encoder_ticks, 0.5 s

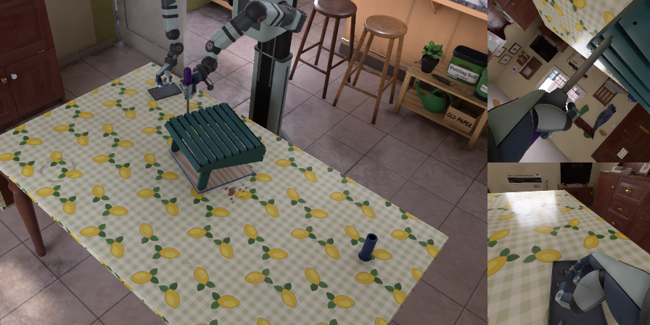R joints 107 26 12 112 -4 41 32, 502 -196 42, 29 61 -74, 70 -66 -27, 3, tips 15 28 90, 15 51 92, 6 36 62, -8 34 55. L joints 119 0 24 81 38 45 -81, 723 200 305, 65 76 -10, -75 65 7, 0, tips 29 -52 87, 16 -30 59, 4 -29 58, -8 -26 55. Torso joints 744. Base. Camera 1823 1337 1449, -58 -44 -69, -65 75 7
3269,2349,2187,3321,2001,2510,2412,3,15,28,90,15,51,92,6,36,62,-8,34,55,3406,2045,2318,2965,2476,2557,1126,0,29,-52,87,16,-30,59,4,-29,58,-8,-26,55,744,0,0,2048

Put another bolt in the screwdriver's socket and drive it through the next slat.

3270,2348,2187,3320,2002,2509,2412,2,15,29,90,15,51,91,6,36,63,-8,34,55,3403,2029,2300,2963,2476,2552,1146,0,29,-54,86,18,-38,48,5,-38,49,-8,-35,43,744,0,0,2048
